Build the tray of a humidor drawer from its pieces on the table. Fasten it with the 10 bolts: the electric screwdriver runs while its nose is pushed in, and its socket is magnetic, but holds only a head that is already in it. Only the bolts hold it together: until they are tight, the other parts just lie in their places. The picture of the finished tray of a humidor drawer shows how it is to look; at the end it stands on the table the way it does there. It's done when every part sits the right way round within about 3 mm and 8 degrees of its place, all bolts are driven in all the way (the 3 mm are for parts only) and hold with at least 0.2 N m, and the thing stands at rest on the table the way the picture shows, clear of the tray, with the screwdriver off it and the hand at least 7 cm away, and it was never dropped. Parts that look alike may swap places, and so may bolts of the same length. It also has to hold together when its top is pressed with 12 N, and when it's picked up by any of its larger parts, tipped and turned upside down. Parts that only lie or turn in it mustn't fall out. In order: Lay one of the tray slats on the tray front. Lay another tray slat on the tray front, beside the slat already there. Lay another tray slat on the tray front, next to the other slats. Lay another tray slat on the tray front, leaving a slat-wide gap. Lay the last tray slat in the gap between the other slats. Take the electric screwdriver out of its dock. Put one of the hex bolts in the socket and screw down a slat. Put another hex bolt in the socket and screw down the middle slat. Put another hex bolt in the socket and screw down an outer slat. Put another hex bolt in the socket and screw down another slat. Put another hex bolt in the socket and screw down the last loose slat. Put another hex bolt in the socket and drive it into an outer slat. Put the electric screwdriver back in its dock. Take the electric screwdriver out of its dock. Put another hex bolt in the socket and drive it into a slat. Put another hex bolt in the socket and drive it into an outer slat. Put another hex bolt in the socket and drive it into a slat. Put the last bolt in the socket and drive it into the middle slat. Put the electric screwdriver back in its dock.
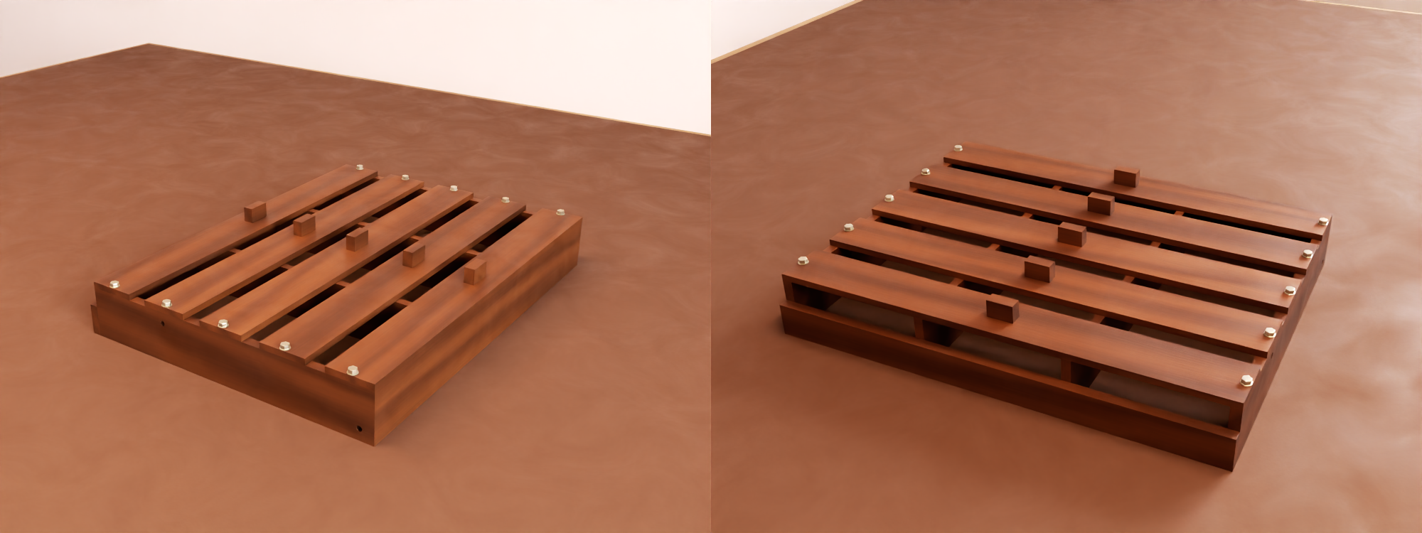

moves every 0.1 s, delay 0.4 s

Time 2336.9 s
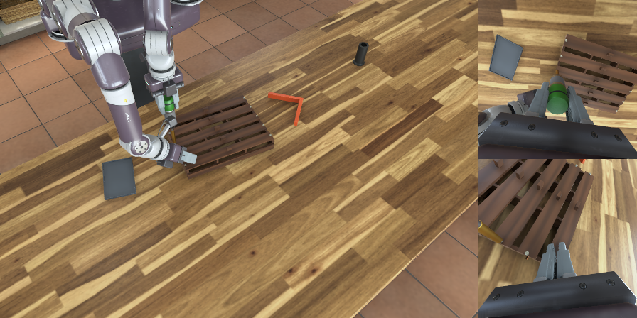C551 R466740448558574535578464449009e421631445 L449705468498600502586501552033e453589505

hold
hold
hold
hold
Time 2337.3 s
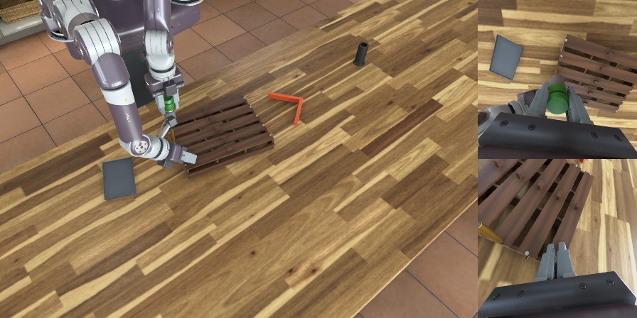C551 R466740448558574535578464449009e421631445 L449704468498600502586501552033e453589505

hold
hold
hold
hold
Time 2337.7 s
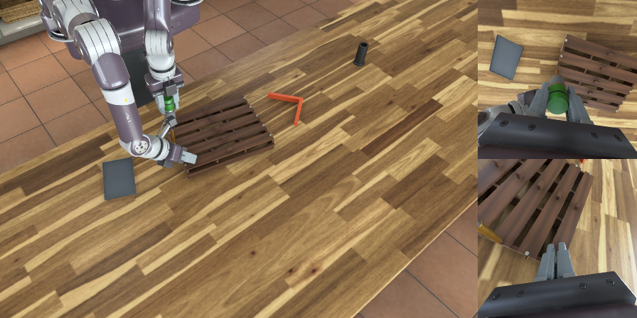C551 R466740448558574535578464449009e421631445 L449704468498600502586501552033e453589505

hold
hold
hold
hold
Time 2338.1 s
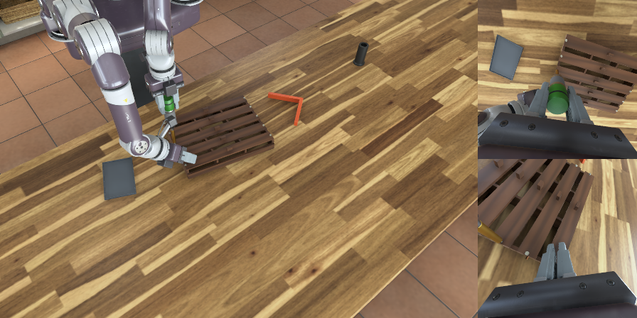C551 R466740448558574535578464449009e421631445 L449704468498600502586501552033e453589505

hold
hold
hold
hold
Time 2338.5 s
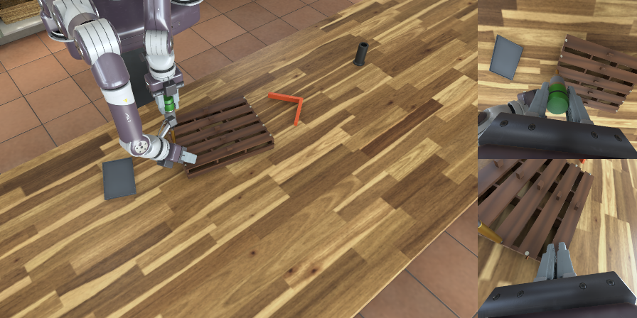C551 R466740448558574535578464449009e421631445 L449704468498600502586501552033e453589505

hold
hold
hold
hold
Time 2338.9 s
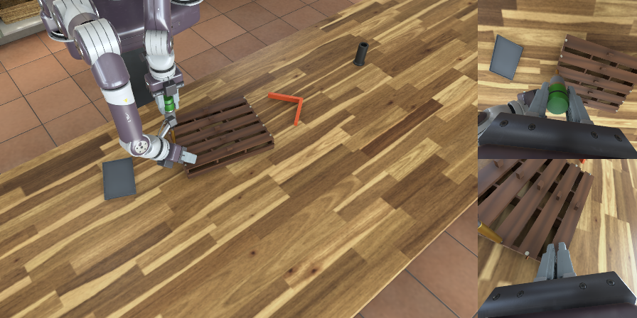C551 R466740448558574535578464449009e421631445 L449704468498600502586501552033e453589505

hold
hold
hold
hold
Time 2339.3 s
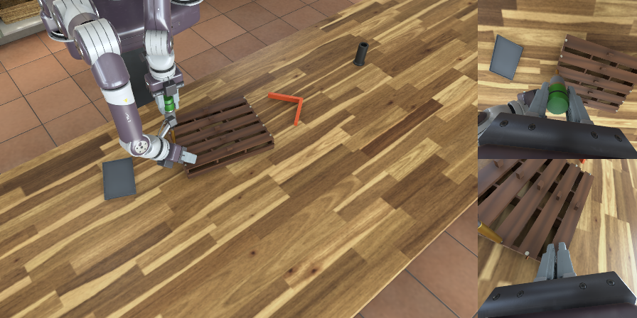C551 R466740448558574535578464449009e421631445 L449704468498600502586501552033e453589505

hold
hold
hold
hold
hold
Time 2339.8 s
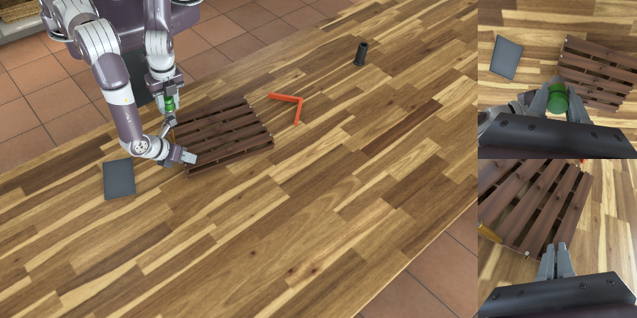C551 R466740448558574535578464449009e421631445 L449704468498600502586501552033e453589505

hold
hold
hold
hold
hold
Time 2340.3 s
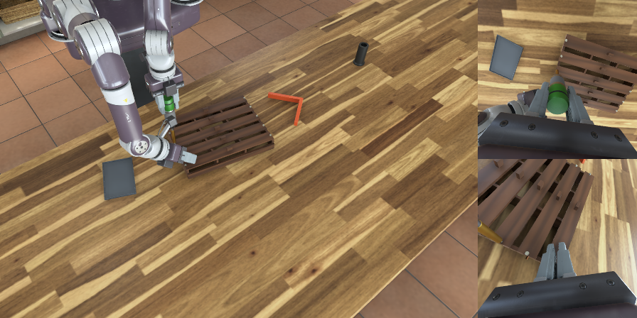C551 R466740448558574535578464449009e421631445 L449704468498600502586501552033e453589505

hold
hold
hold
hold
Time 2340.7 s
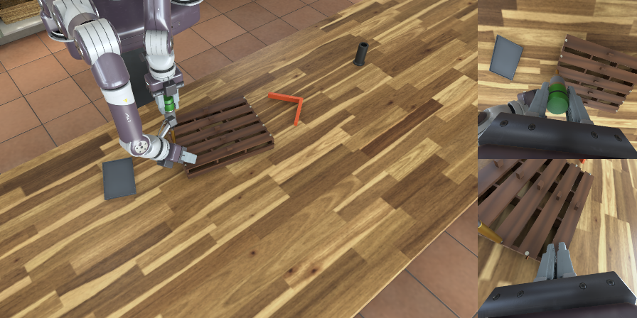C551 R466740448558574535578464449009e421631445 L449705468498600502586501552033e453589505

hold
hold
hold
hold
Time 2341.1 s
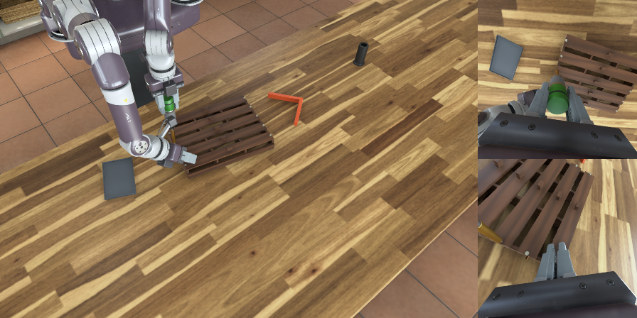C551 R466740448558574535578464449009e421631445 L449704468498600502586501552033e453589505

hold
hold
hold
hold
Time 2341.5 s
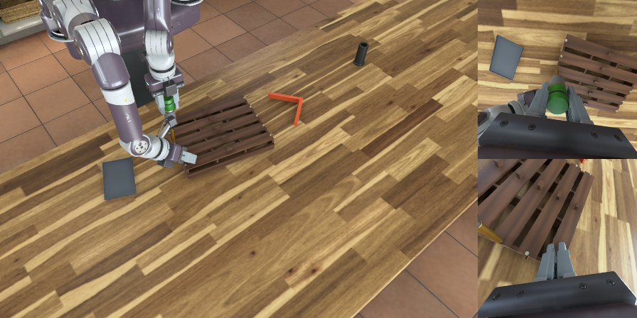C551 R466740448558574535578464449009e421631445 L449705468498600502586501552033e453589505

hold
hold
hold
hold
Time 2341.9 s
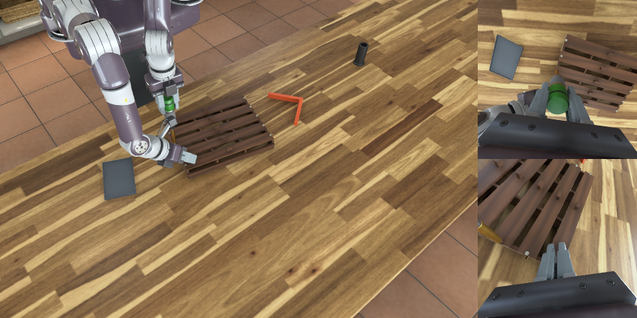C551 R466740448558574535578464449009e421631445 L449705468498600502586501552033e453589505

hold
hold
hold
hold
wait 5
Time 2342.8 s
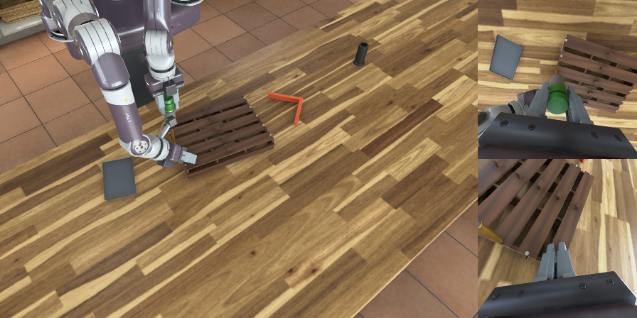C551 R466740448558574535578464449009e421631445 L449704468498600502586501552033e453589505

hold
hold
hold
hold
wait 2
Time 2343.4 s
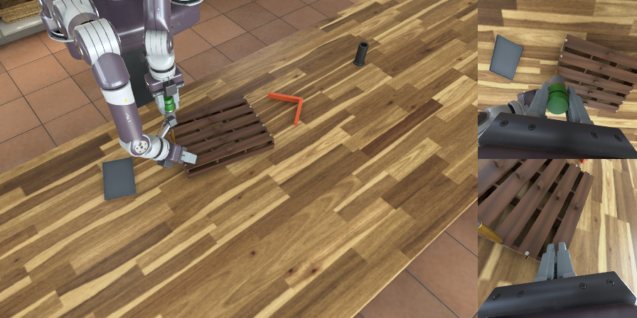C551 R466740448558574535578464449009e421631445 L449704468498600502586501552033e453589505

hold
hold
hold
hold
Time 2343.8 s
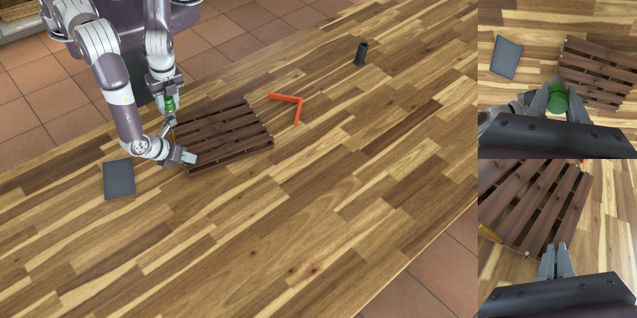C551 R466740448558574535578464449009e421631445 L449704468498600502586501552033e453589505

hold
hold
hold
hold
hold
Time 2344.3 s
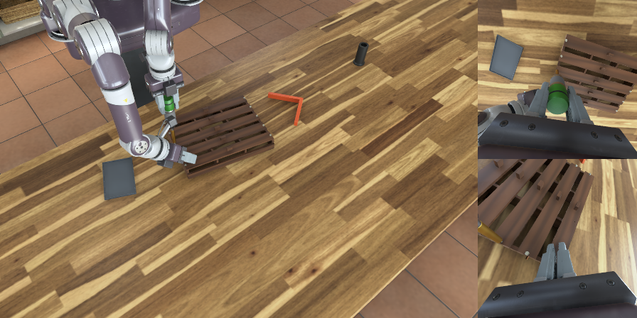C551 R466740448558574535578464449009e421631445 L449704468498600502586501552033e453589505

hold
hold
hold
hold
hold
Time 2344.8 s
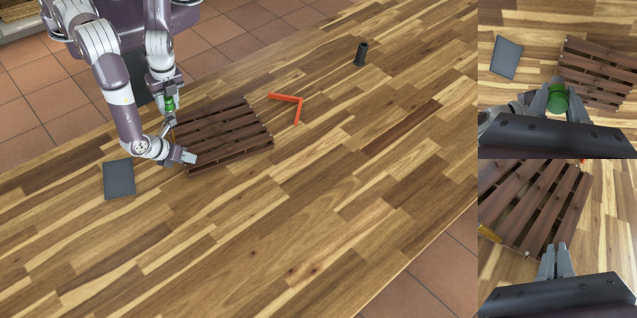C551 R466740448558574535578464449009e421631445 L449704468498600502586501552033e453589505

hold
hold
hold
hold
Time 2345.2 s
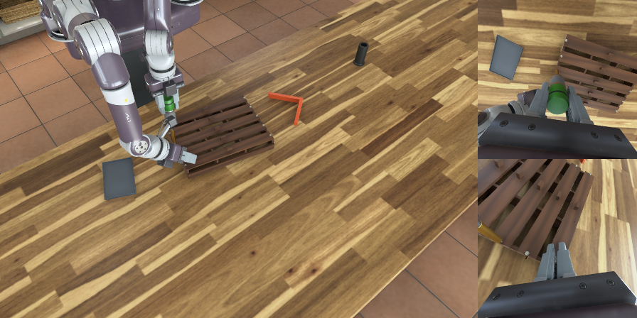C551 R466740448558574535578464449009e421631445 L449704468498600502586501552033e453589505

hold
hold
hold
L500498500
L501498499
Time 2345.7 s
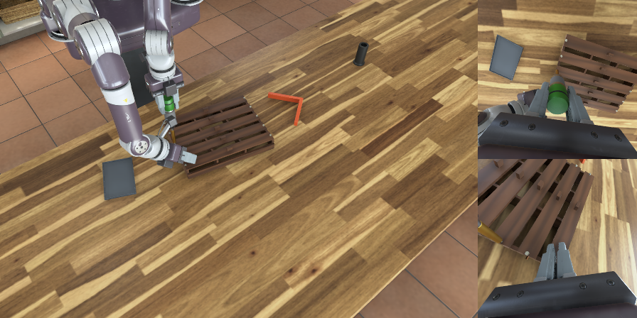C551 R466740448558574535578464449009e421631445 L449704468498600502586501552033e453589505

hold
hold
hold
L499499501
